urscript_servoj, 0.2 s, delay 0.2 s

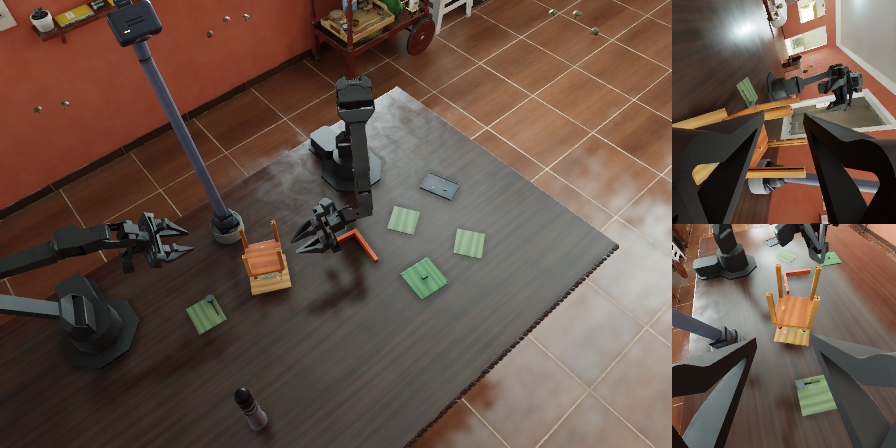R joints 73 -36 128 3 39 -3, 147 -157 267, 19 74 -65, 97 -25 0, 50. L joints 34 11 114 -89 -69 129, 302 75 202, -28 -94 -19, -35 -9 93, 36. Camera 941 -272 1317, -46 34 -82, 63 77 -3
servoj([1.2809, -0.6363, 2.2275, 0.0458, 0.6836, -0.0573]) # right
rq_move(61) # right
servoj([0.5988, 0.1870, 1.9895, -1.5541, -1.2047, 2.2436]) # left
rq_move(117) # left

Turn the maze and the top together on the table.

rq_move(62) # right
servoj([0.5885, 0.3682, 2.0253, -1.5376, -1.3967, 2.2067]) # left
